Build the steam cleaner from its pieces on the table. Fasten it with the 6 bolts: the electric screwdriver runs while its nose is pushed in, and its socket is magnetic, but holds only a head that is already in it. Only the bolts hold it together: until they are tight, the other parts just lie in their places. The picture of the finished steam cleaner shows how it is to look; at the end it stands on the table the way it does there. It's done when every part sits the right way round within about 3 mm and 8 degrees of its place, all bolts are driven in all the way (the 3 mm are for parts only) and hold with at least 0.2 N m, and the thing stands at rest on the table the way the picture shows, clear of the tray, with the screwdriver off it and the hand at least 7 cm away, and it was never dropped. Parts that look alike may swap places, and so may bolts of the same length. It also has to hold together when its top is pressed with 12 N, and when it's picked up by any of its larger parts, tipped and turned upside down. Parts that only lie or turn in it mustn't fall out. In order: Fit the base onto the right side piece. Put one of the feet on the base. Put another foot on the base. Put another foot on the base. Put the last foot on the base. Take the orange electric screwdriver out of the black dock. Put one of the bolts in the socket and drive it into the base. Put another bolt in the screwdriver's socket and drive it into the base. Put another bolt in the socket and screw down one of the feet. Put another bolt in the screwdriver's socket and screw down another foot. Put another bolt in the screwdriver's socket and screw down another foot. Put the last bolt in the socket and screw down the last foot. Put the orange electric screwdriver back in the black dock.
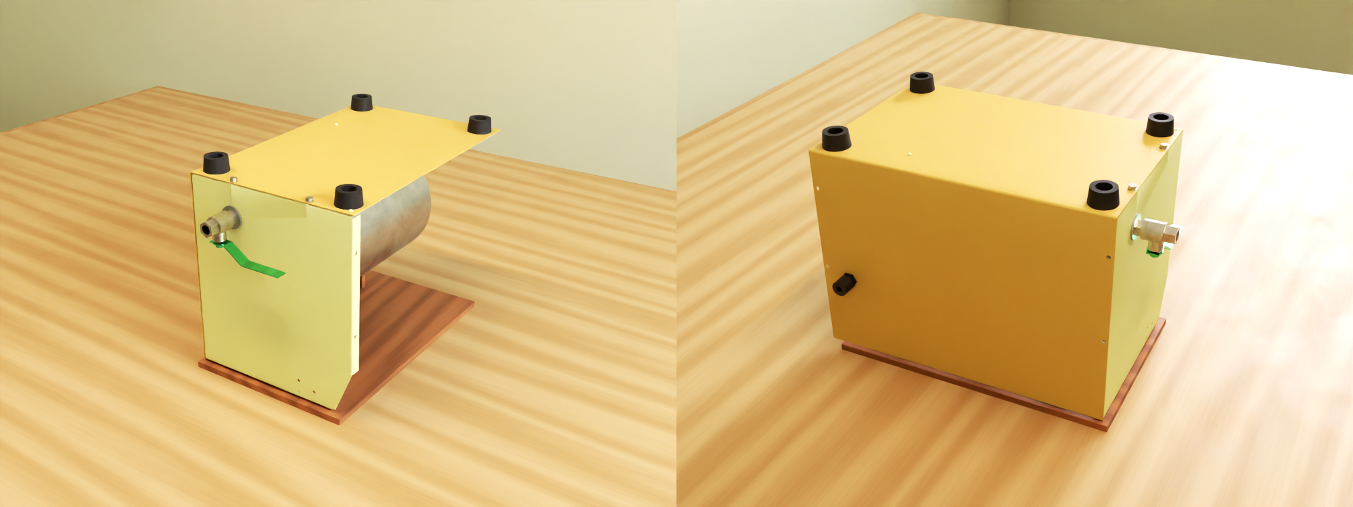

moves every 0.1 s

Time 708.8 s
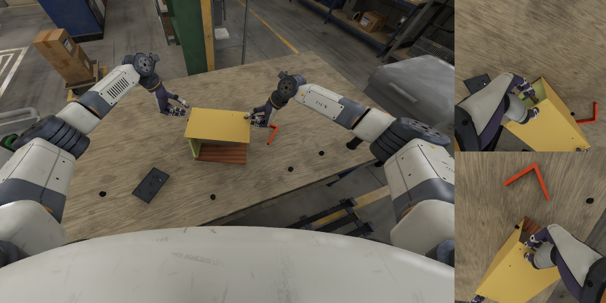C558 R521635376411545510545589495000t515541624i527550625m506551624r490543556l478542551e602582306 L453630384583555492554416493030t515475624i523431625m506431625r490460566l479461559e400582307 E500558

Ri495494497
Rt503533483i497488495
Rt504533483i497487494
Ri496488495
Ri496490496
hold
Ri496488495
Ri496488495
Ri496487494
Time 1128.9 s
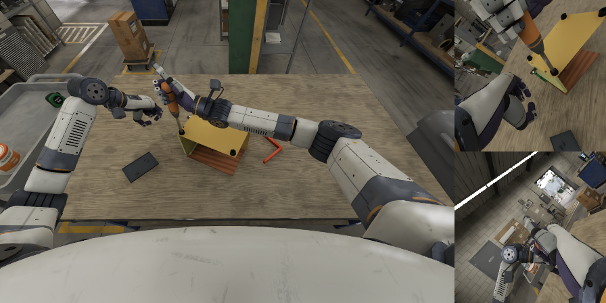C558 R441582349409485462464483592000t567594579i521537574m505532568r489529565l472541573e569593315 L428625360499600500430499429005t518467606i518439608m506456574r490460566l479461560e385606273 E500558

hold
hold
hold
hold
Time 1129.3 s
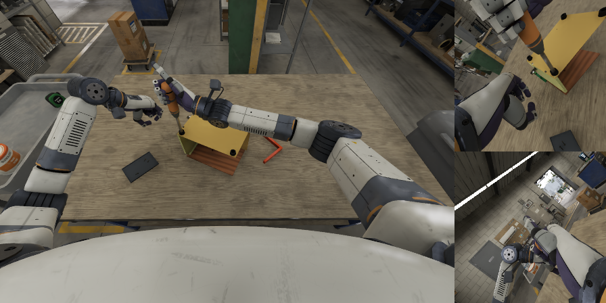C558 R441582349409485462464483592000t567594579i521537574m505532568r489529565l472541573e569593315 L428625360499600500430499429005t518467606i518439608m506456574r490460566l479461560e385606273 E500558

hold
hold
hold
hold
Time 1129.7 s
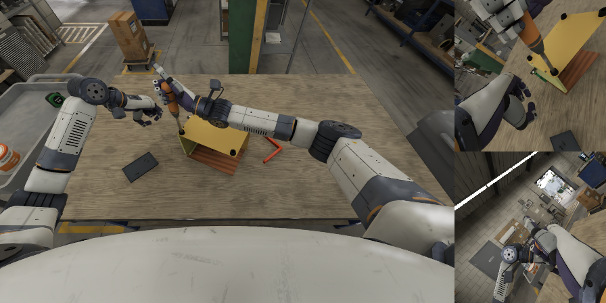C558 R441582349409485462464483592000t567594579i521537574m505532568r489529565l472541573e569593315 L428625360499600500430499429005t518467606i518439608m506456574r490460566l479461560e385606273 E500558

hold
hold
hold
hold
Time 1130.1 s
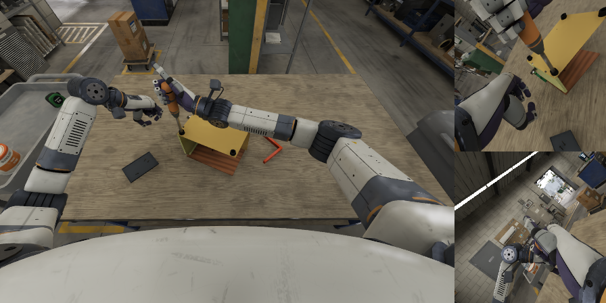C558 R441582349409485462464483592000t567594579i521537574m505532568r489529565l472541573e569593315 L428625360499600500430499429005t518467606i518439608m506456574r490460566l479461560e385606273 E500558

L499501501500499500500
R500503501 L497505499500496500500
R500502501 L493510498500492500500
R500500501 L489516496500488500500
